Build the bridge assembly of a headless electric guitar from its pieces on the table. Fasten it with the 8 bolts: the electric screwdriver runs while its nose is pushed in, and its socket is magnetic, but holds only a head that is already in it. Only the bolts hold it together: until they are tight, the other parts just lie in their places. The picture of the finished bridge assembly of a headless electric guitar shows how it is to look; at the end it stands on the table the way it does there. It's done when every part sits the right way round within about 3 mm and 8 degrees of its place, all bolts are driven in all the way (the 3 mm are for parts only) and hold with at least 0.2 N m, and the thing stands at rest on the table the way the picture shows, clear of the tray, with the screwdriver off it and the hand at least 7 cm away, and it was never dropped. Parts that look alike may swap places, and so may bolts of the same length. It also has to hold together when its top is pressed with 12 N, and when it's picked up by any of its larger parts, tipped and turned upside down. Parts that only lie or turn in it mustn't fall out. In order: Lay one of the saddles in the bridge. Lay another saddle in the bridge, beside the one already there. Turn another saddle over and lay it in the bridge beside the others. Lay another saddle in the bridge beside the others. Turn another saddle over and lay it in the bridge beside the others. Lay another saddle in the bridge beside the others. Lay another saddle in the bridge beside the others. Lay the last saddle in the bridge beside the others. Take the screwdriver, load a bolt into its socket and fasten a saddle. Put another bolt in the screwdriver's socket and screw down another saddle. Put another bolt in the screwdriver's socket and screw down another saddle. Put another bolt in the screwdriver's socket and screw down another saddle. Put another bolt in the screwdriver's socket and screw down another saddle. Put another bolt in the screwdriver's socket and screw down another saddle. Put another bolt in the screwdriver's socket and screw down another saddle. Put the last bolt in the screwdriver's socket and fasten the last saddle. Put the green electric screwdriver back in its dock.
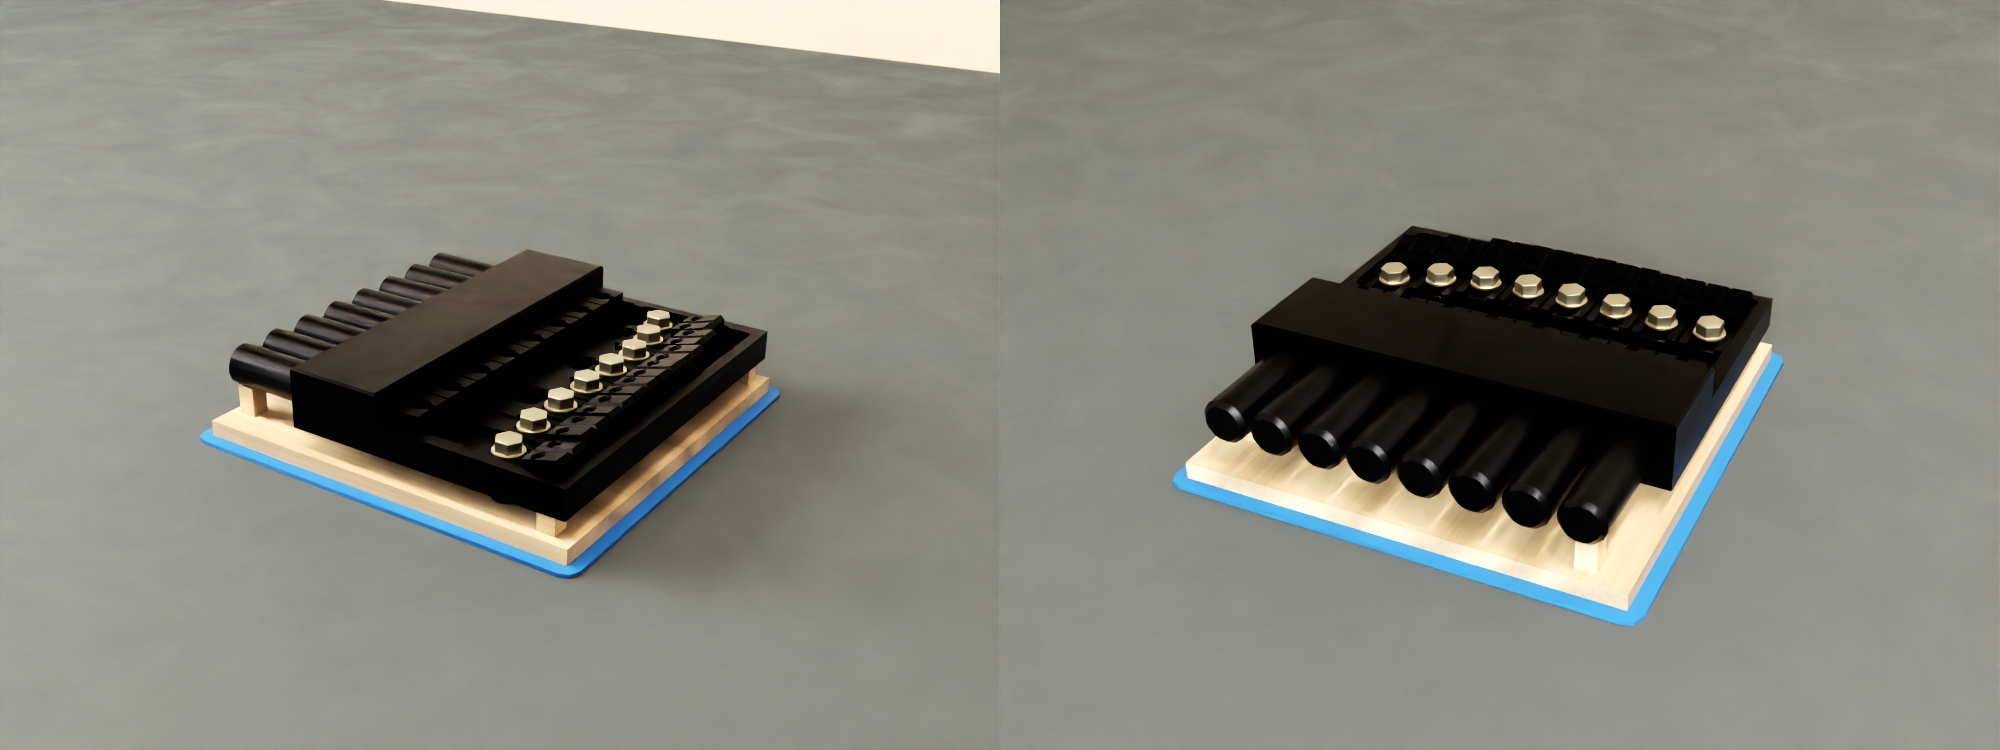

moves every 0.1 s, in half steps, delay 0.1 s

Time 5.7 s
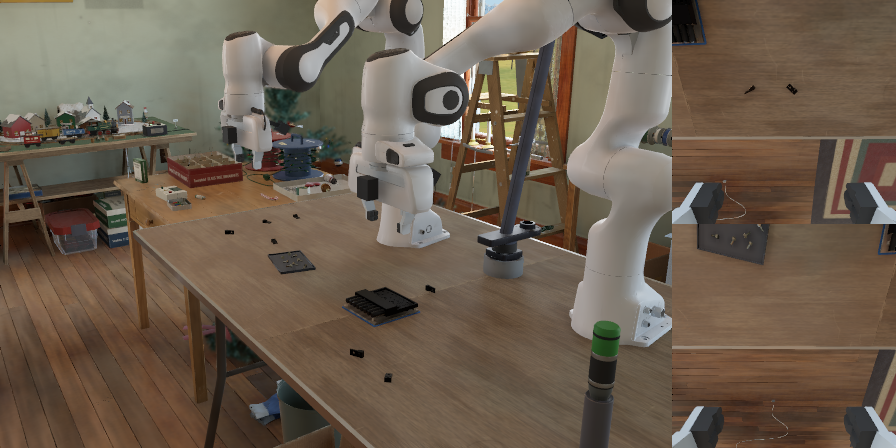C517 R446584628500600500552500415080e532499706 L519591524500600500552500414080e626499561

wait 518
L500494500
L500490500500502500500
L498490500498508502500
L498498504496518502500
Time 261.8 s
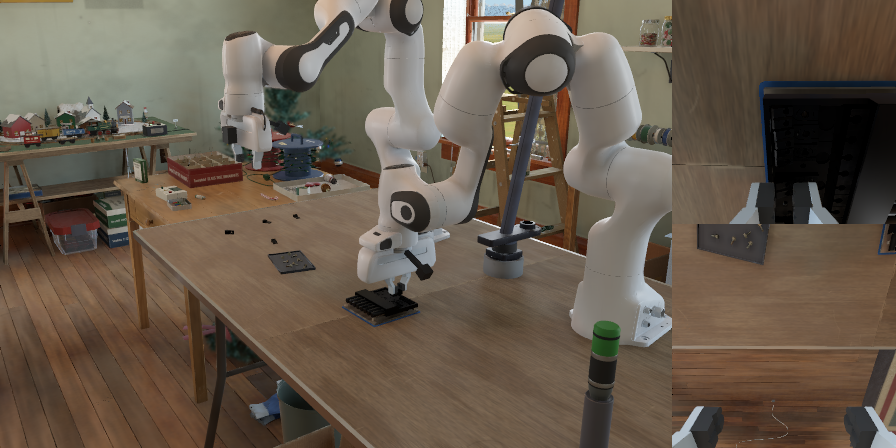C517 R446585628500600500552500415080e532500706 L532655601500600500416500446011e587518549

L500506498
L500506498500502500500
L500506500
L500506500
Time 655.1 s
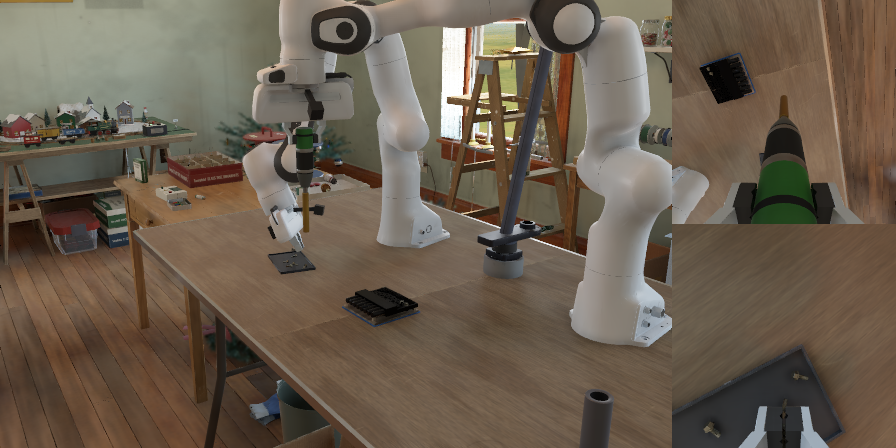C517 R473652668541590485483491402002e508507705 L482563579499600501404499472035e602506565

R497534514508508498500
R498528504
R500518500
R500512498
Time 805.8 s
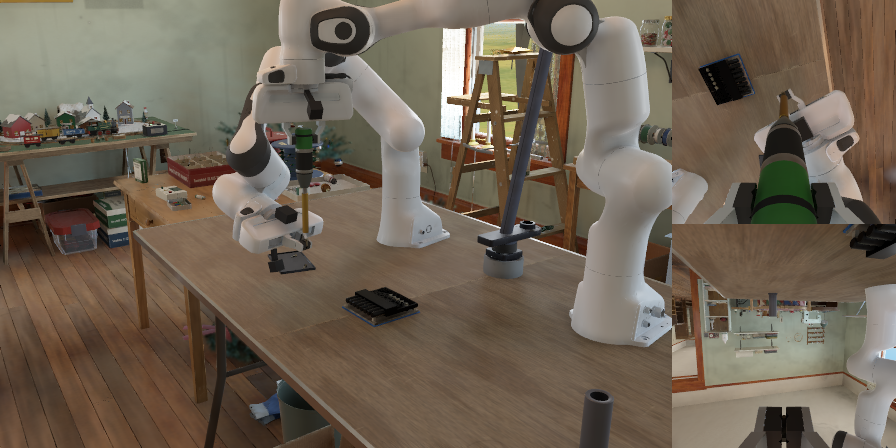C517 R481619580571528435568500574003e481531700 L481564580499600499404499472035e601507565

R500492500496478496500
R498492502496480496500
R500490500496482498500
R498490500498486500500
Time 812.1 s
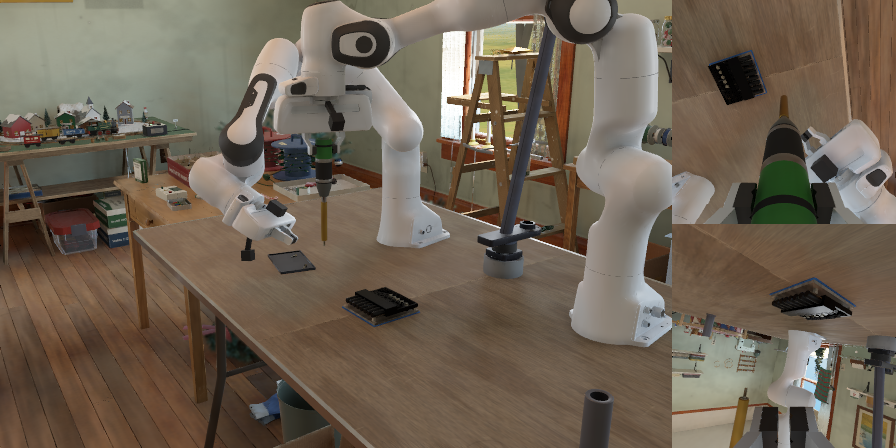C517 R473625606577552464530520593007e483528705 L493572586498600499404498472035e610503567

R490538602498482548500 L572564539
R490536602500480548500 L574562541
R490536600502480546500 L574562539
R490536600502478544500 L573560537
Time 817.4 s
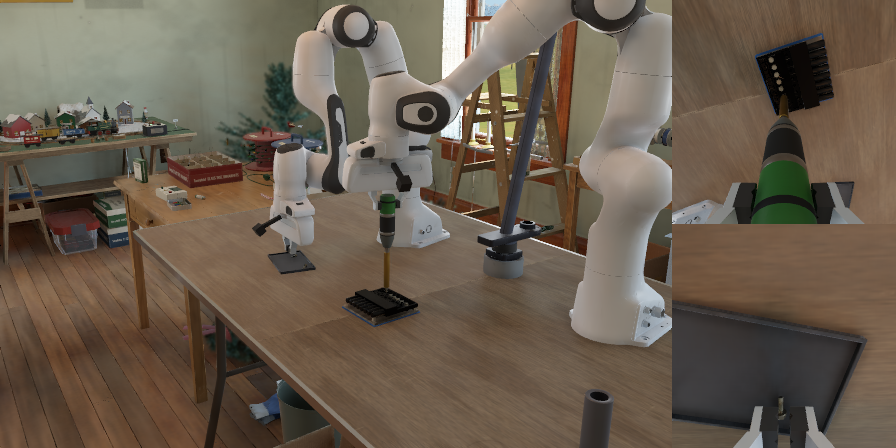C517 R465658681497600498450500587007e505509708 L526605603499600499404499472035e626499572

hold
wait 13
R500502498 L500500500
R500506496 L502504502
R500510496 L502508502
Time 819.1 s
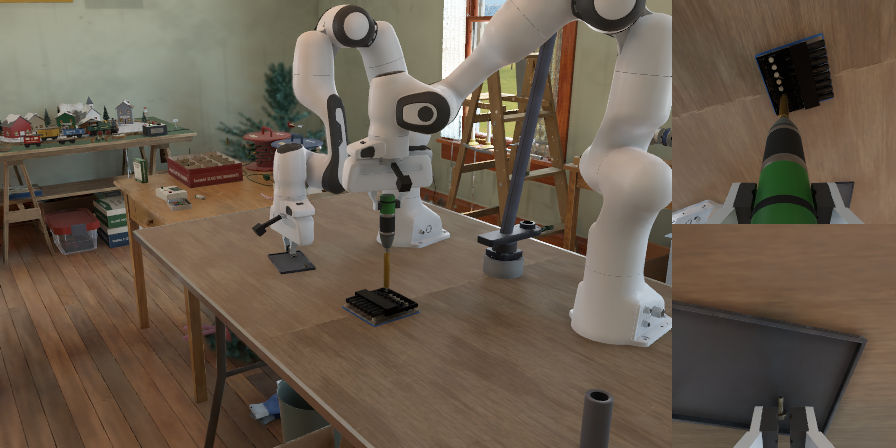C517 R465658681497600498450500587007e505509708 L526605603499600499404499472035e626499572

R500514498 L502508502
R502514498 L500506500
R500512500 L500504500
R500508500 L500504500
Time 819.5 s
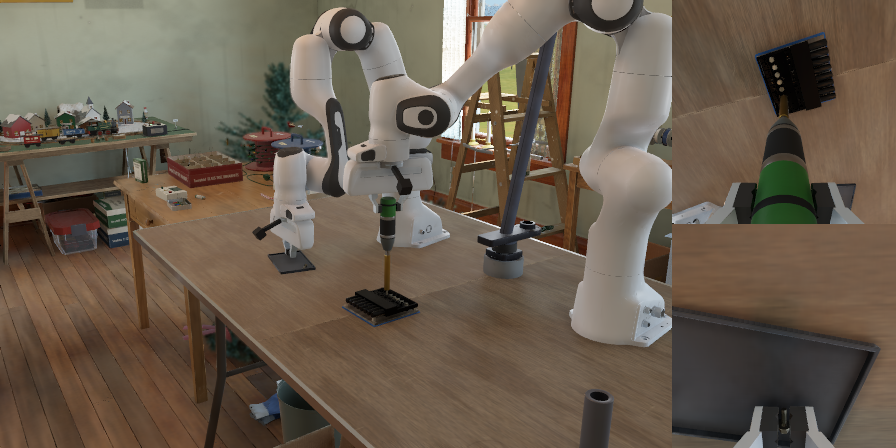C517 R465660680497600498450500587007e502511705 L526607604499600499404499472035e625499572

hold
R500502500 L500500500500500502500
R500500500500500500493
R500500500
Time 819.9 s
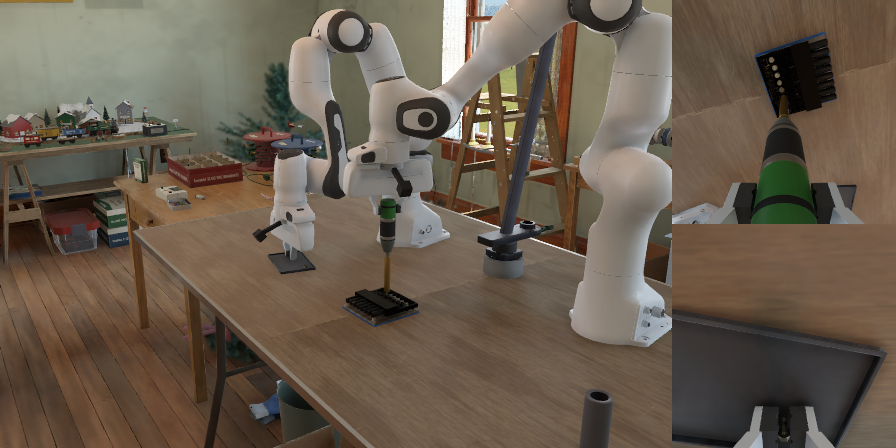C517 R465662680497600498450500587007e501512704 L526608604499600499404499472035e625499572

hold
hold
hold
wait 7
Re489504522
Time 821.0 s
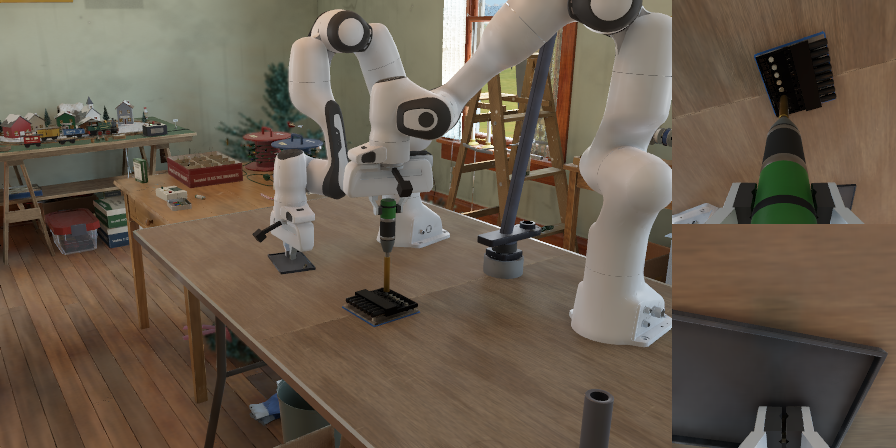C517 R465662680497600498450500587003e501512704 L526608604499600500404499472035e625499572

hold
hold
hold
R500500500 L500498500
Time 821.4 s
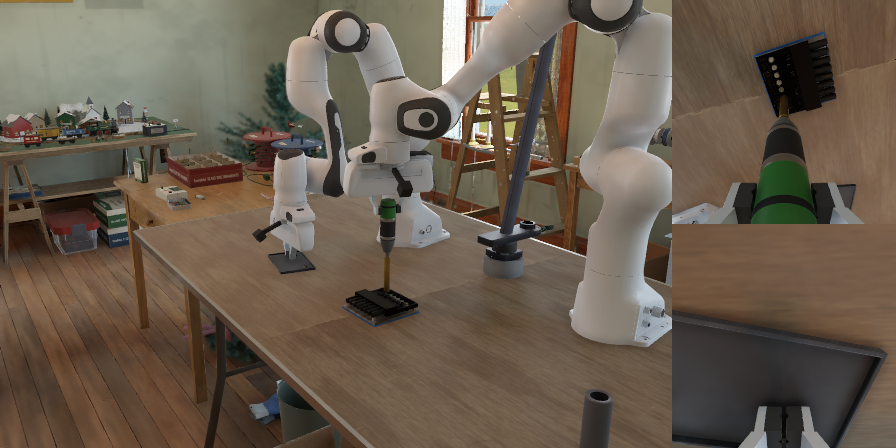C517 R465662680497600498450500587003e500512707 L526608604499600500404499472035e625499572

hold
hold
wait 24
L502500498
L502502498
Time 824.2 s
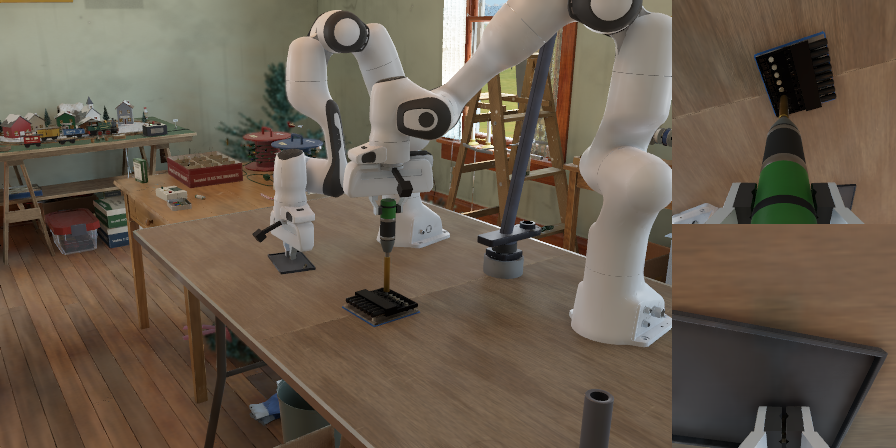C517 R465662680497600498450500587003e500512707 L526608604499600500404499472035e625499572

L502504500
L500504500
hold
L500502500
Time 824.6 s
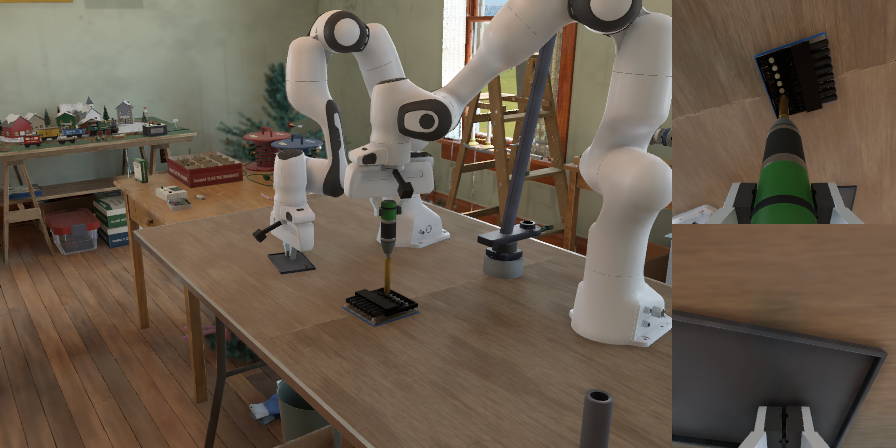C517 R465662680497600498450500587003e500512707 L526609604499600499404499472035e625499572

hold
hold
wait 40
R500496500 L500504500
R498488500 L500506500
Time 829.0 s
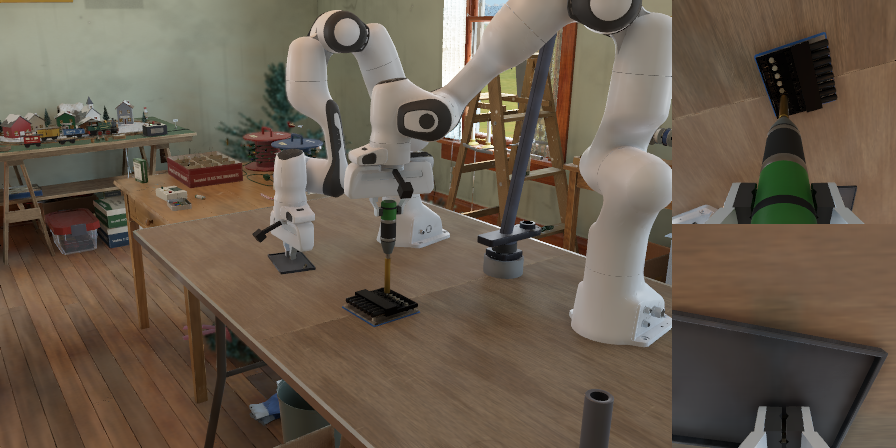C517 R465662680497600498450500587003e500512707 L526609604499600499404499472035e625499572

R496476496498502500500 L500510500
R492464490496504498500 L500512500
R485450477494508496500 L500512500
R477440465490514494500e553470522
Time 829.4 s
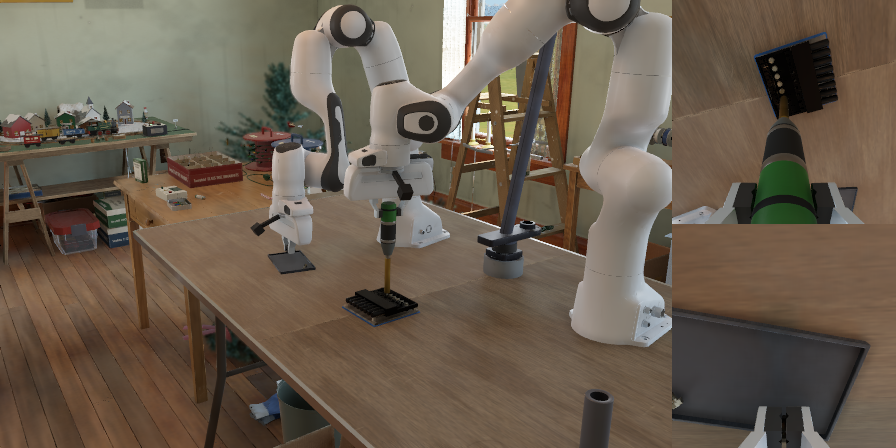C517 R464656679498600497452502588003e504509712 L526610604499600499404499472035e624499572

R476436461488518494500
R478434459488518492500 L502510498
R472430457486520491500
R466426447485522487500
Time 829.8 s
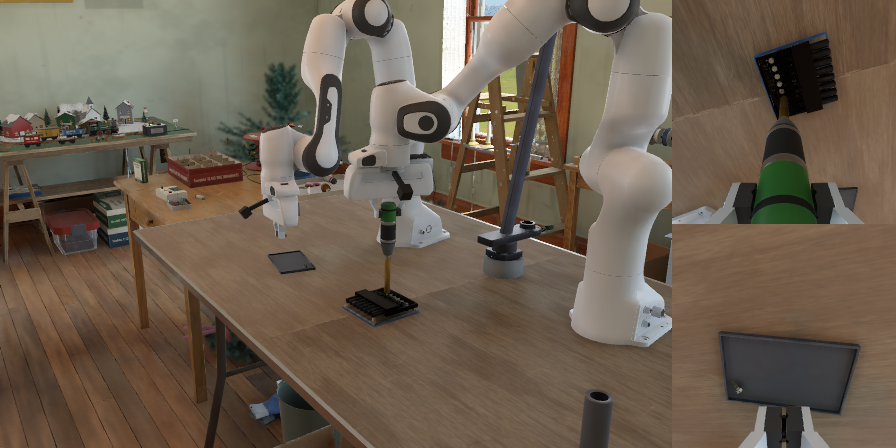C517 R458642671502599488464512593003e515503715 L526610604499600499404499472035e624499572

R462422438485524485500 L502510500
R463420432483524483500 L502510502
R469424431481526483500 L502512502
R475432423479530479500
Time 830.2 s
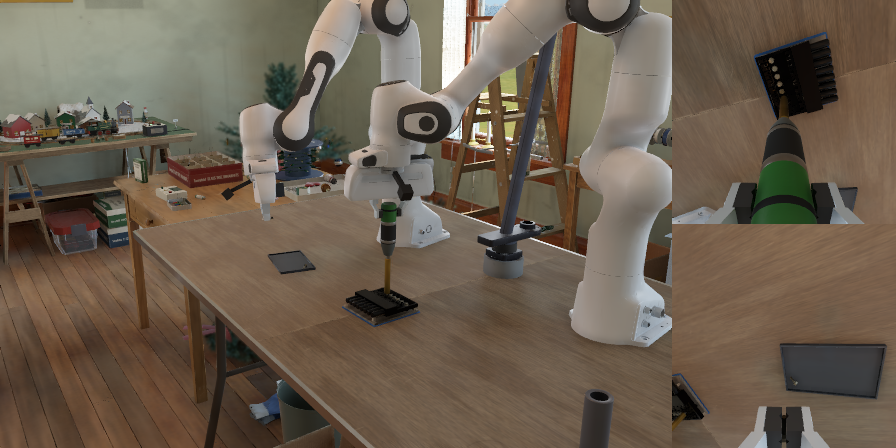C517 R451626658509596475483526595003e525500710 L527610604499600499404498472035e624499572

R486440413477536473500
R500450406475540465500 L500512500
R512456402474540461500
R514462396474540457500
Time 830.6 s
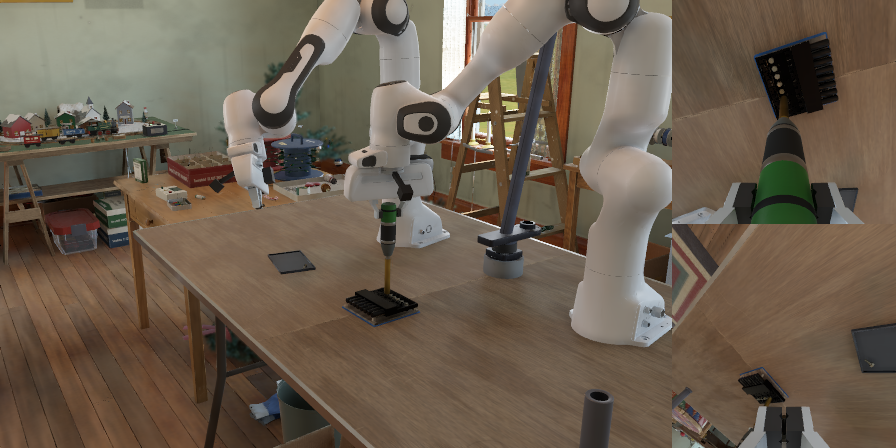C517 R449614640519588456516541590003e524501710 L526610604499600499404499472035e624499572

R512464394476540455500 L502512498
R514470392476538451500e435522515
R516476395478536451500
R522484403480532449500 L500512500
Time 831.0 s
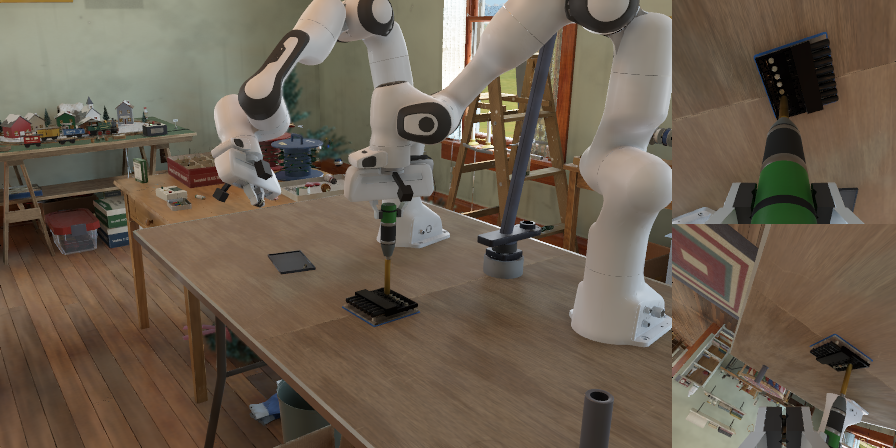C517 R452606617530570436554543572003e514504713 L526611604499600499404499472035e624499572

R534496413482528451500
R549518422484524455500
R561540430488520457500
R567558439490516460500
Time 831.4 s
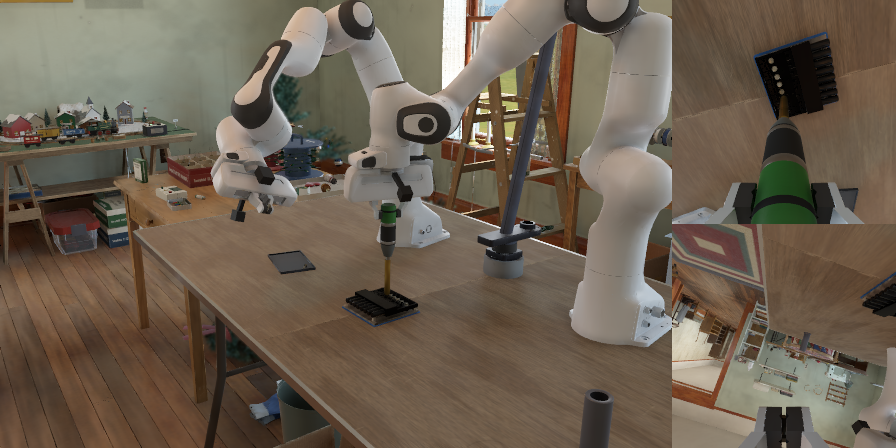C517 R460606599537550421579528555003e501511714 L526611604499600499404499472035e624499572

R568564445490514462500 L500510500
R570560447491510464500
R564548449493508468500
R552536454495506476500
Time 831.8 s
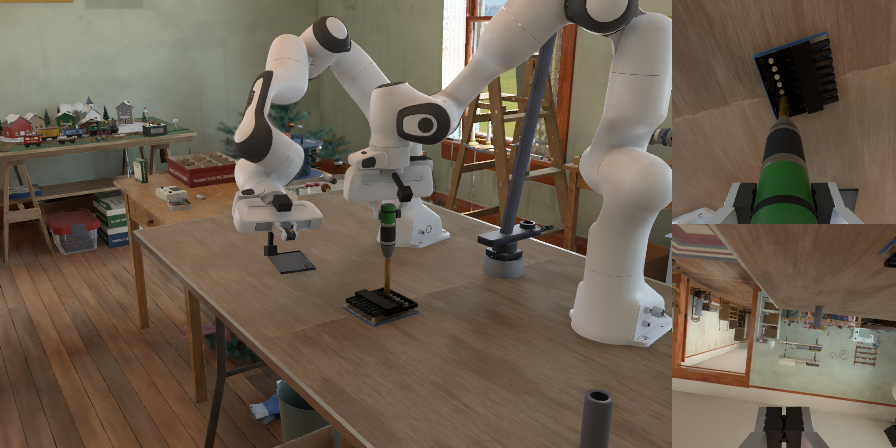C517 R474618587541533415588509546003e485524713 L526611604499600499404499472035e623499572

R538524463497504484500
R523512475498502492500
R511502486
hold
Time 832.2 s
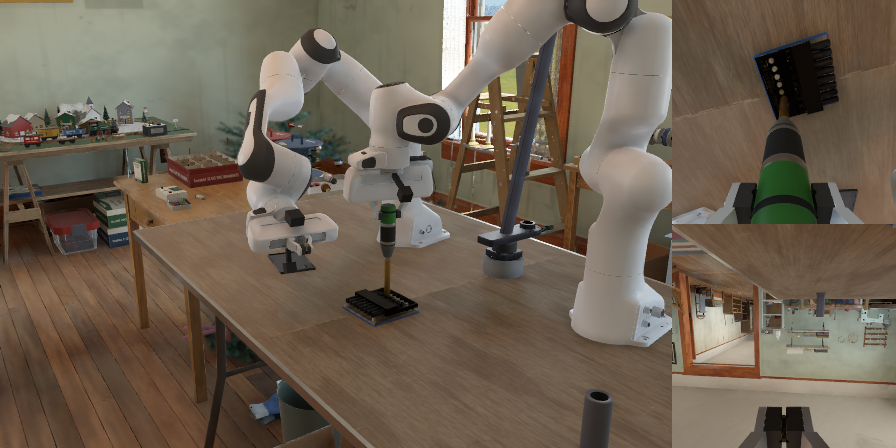C517 R481622580542526413590501543003e478533708 L526611604499600499404499472035e623499572

R502500498
hold
hold
hold
hold
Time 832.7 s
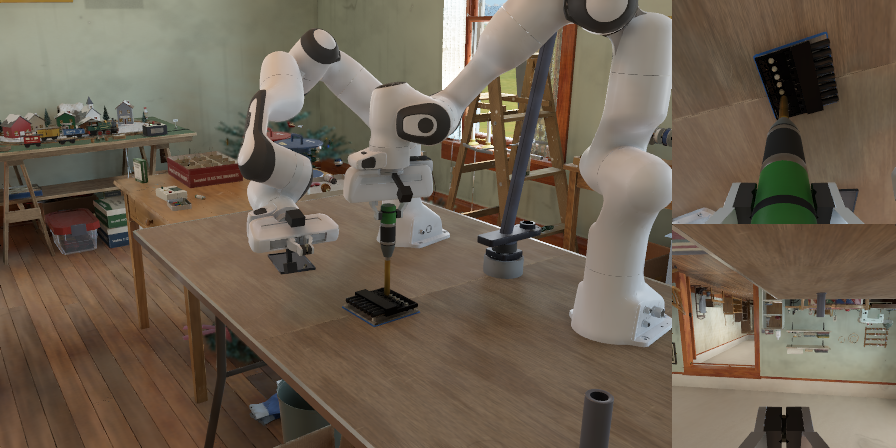C517 R481622580542526413590501543003e478533708 L526611604499600499404499472035e623499572

hold
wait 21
L500506500
L502502500
L502494500
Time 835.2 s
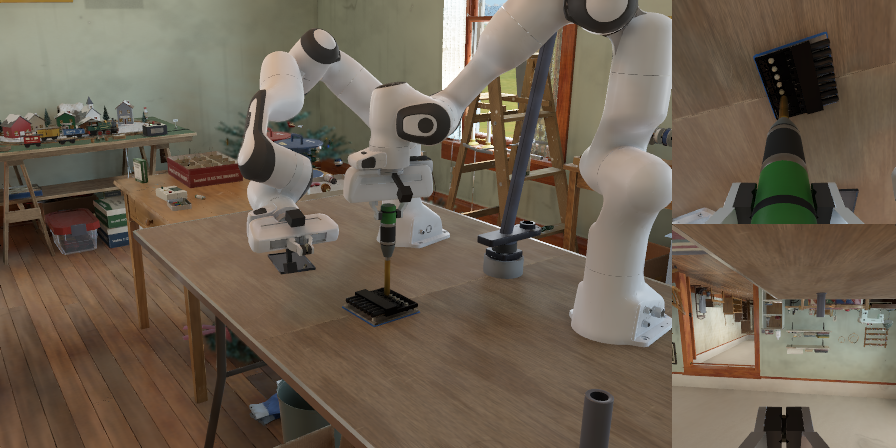C517 R481622580542526413590501543003e478533708 L526611604499600499404499472035e623499572

L500488500
L496478498
L488460494
L476440489
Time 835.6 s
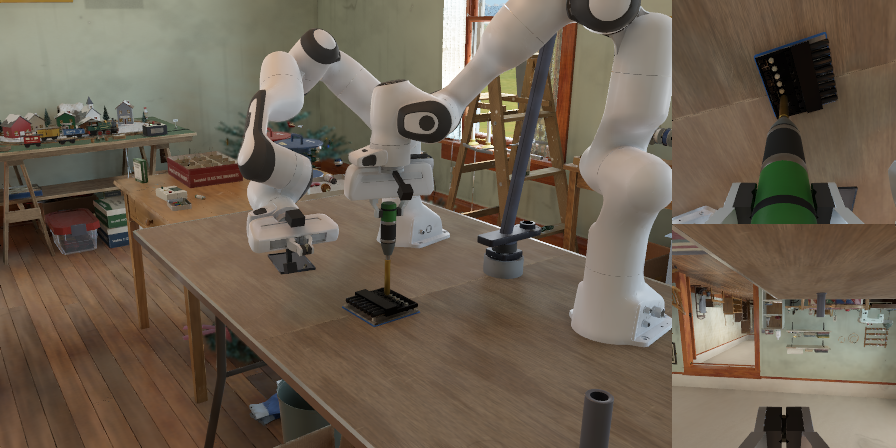C517 R481622580542526413590501543003e478533708 L526609604499600500404499472035e625499572

L469430483
L457422476
L447418472
L439418468
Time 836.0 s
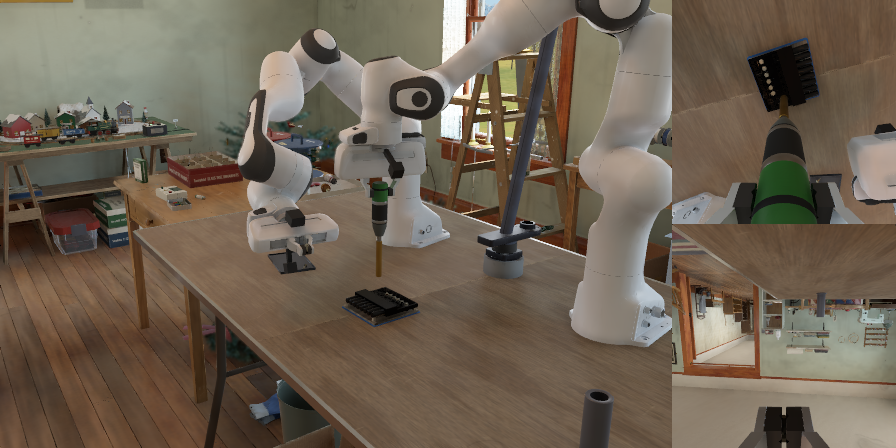C517 R481622580542526413590501543003e478533708 L520595600498600499404498472035e627498571

L433422463
L429428465
L427434465
L425438463
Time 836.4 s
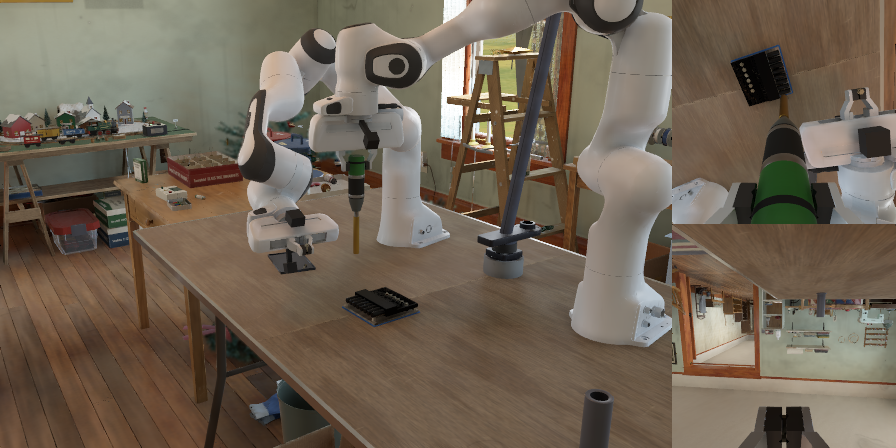C517 R481622580542526413590501543003e478533708 L507579593499600499404499472035e621499569

L428444461
L431452463500500500500
L437462465
L445476470
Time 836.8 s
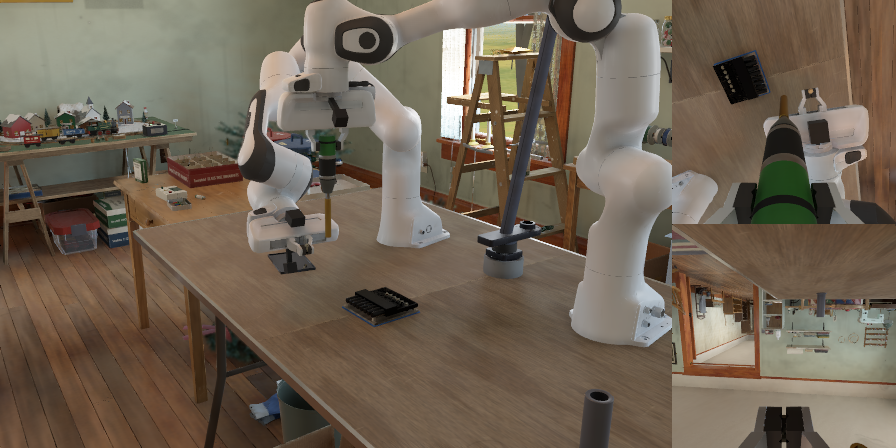C517 R481622580542526413590501543003e478533708 L491567585499600499404499472035e610503567

L457486478
L471496487
L484500493
hold
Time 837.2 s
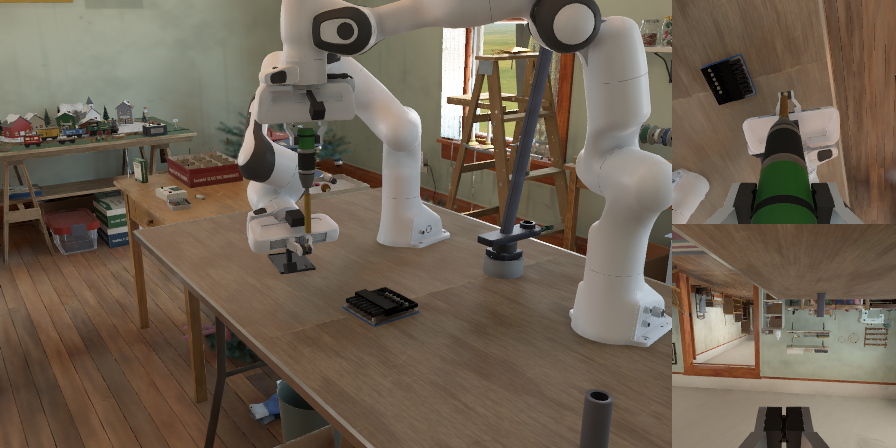C517 R481622580542526413590501543003e478533708 L482564580499600499404499472035e602506565

hold
hold
hold
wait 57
R500498500500496500500
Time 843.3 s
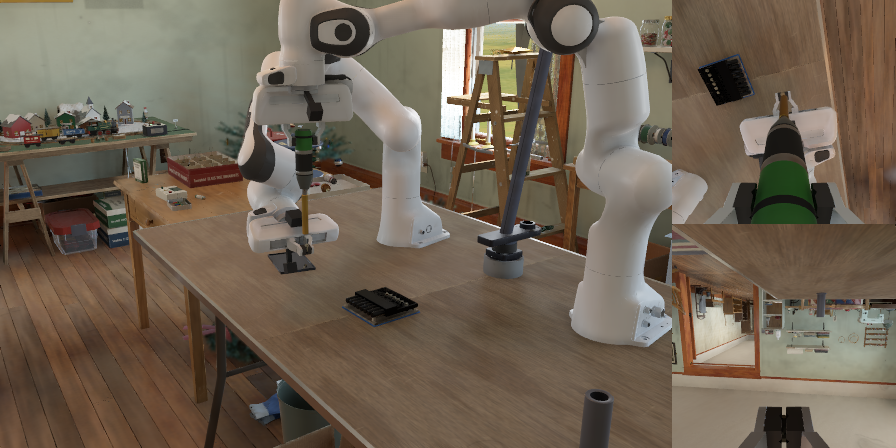C517 R481622580542526413590501543003e478533708 L481564580499600499404499472035e601507565

R500496500502490500500
R500494500502484500500
R500494500502482502500
R498494500502480502500
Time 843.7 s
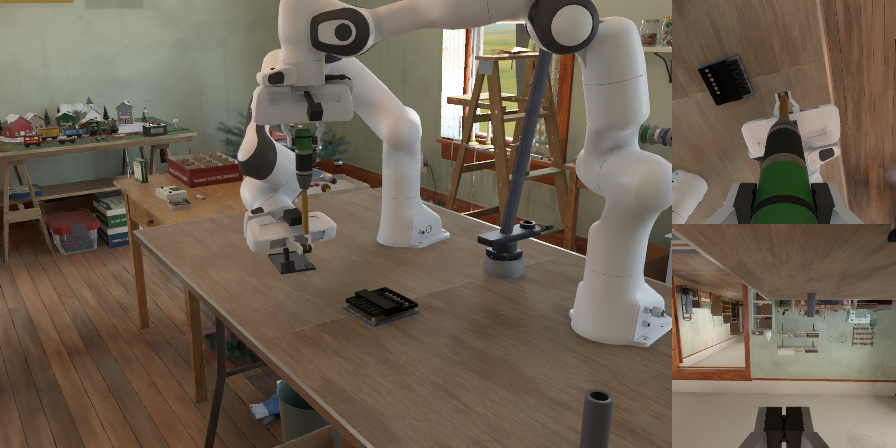C517 R481621580549527417586500551003e479532707 L481564580499600499404499472035e601507565

R500492498500478500500
R498494500500478500500
R498494500498478500500
R498494498498478498500
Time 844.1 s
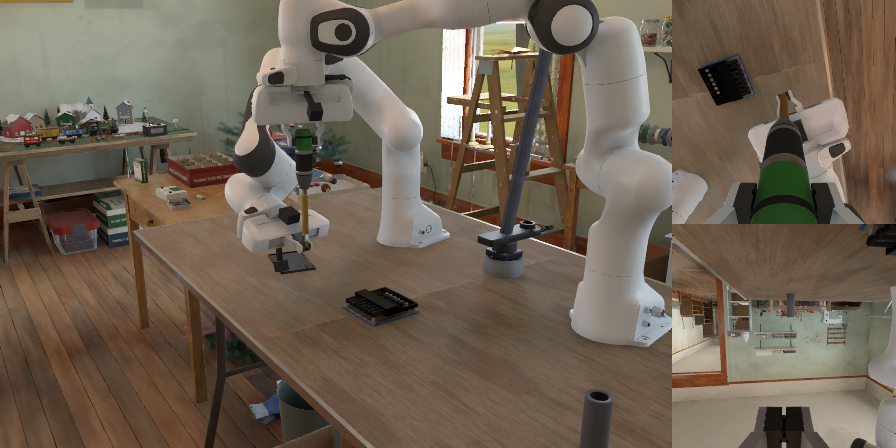C517 R481620580561528426577500564003e480532704 L481564580499600499404499472035e601507565

R498494500496478498500
R500494500496480498500
R498492500496482498500
R500490500498484498500
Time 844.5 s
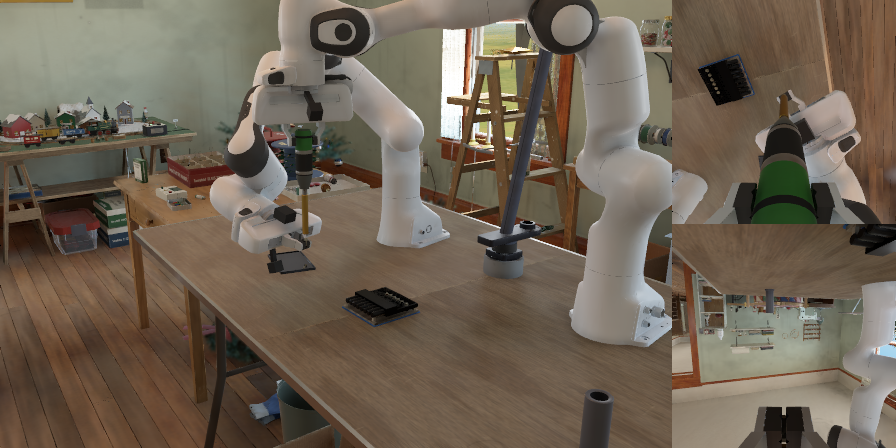C517 R481618580573525436566501575003e479534702 L481564580499600499404499472035e601507565

R500488500500484498500
R500488500500486500500
R498492500500488500500
R500494500500488500500
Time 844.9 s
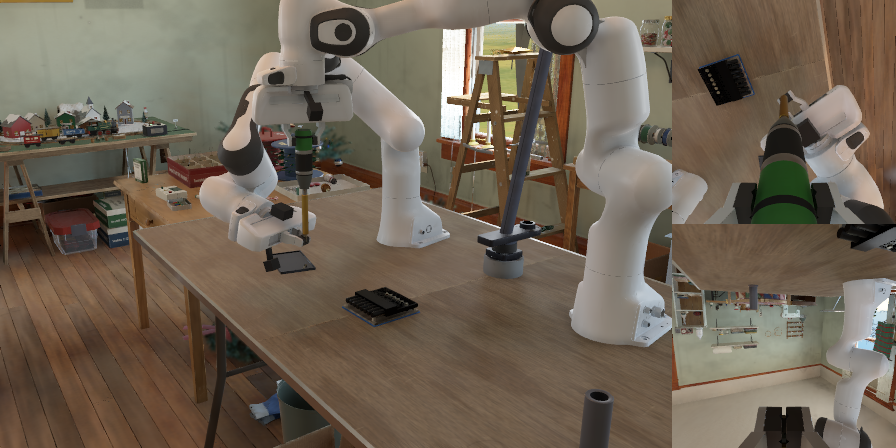C517 R481616580579525444557501582003e478536700 L481564580499600499404499472035e601507565

R500494498500488500500 L500498500
R500494500500490500500
R500496500500494500500
R502498500500496500500
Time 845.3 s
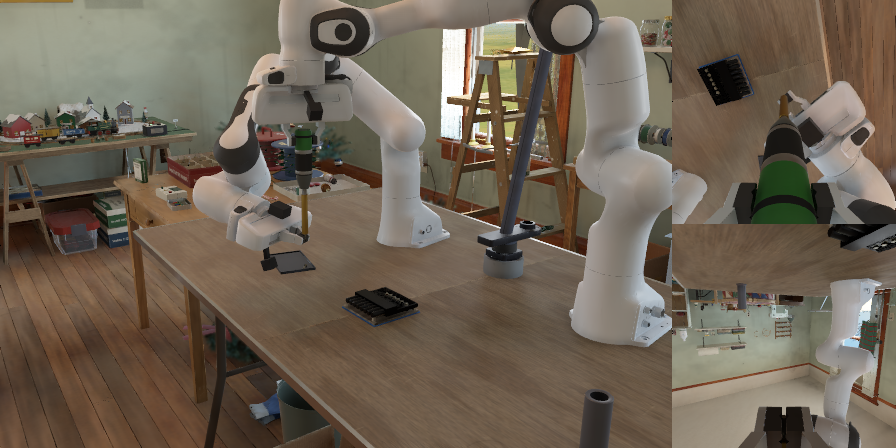C517 R481615580583525451551500586003e478537698 L481564580499600499404499472035e601507565

hold
hold
hold
Re492510508
hold
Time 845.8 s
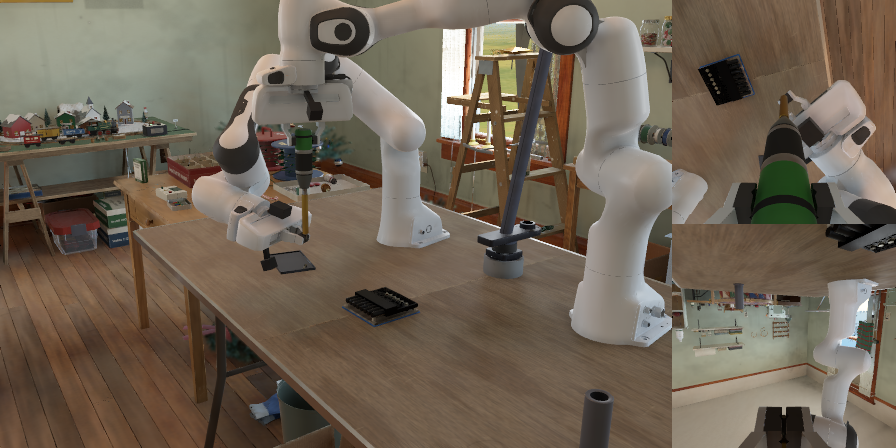C517 R481615580584525452550500587003e478538698 L481564580499600499404499472035e601507565

hold
hold
R498498500
hold
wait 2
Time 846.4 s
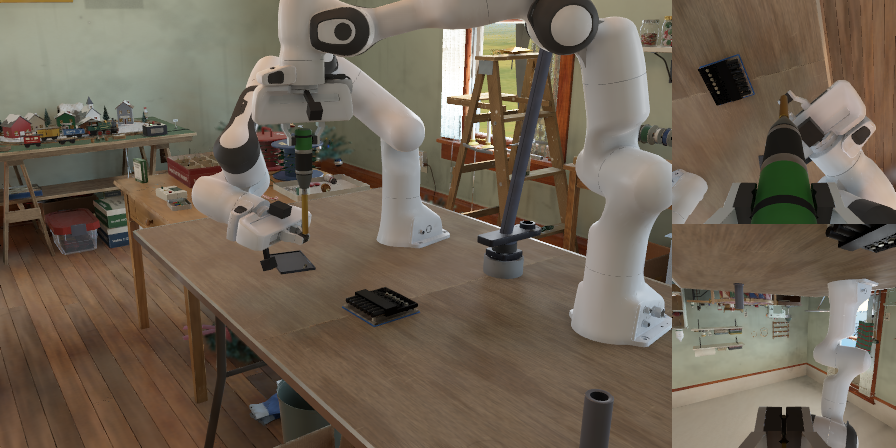C517 R481615580584525452550501587003e477539699 L481564580499600499404499472035e601507565

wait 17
R500500500500500498514
R500500500500500498509
hold
hold
hold
